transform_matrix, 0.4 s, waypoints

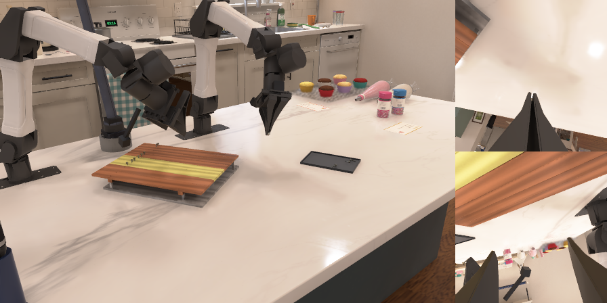R 300 52 884, -18 76 -63, -98 -20 4, 70. L 421 282 858, 41 -41 -81, 48 86 -18, 2. Camera 1176 -420 1209, -75 55 -37, 60 80 -3
right matrix: 0.093 -0.979 -0.184 0.300 -0.623 -0.201 0.756 0.052 -0.777 0.044 -0.628 0.884; gripper: 0.070
left matrix: -0.772 0.482 0.413 0.421 0.318 0.857 -0.406 0.282 -0.550 -0.183 -0.815 0.858; gripper: 0.002

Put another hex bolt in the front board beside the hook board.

right matrix: 0.190 -0.905 -0.381 0.332 -0.388 -0.425 0.818 0.128 -0.902 -0.007 -0.432 0.899
left matrix: -0.450 0.772 0.448 0.355 0.438 0.628 -0.643 0.219 -0.778 -0.093 -0.621 0.870; gripper: 0.000
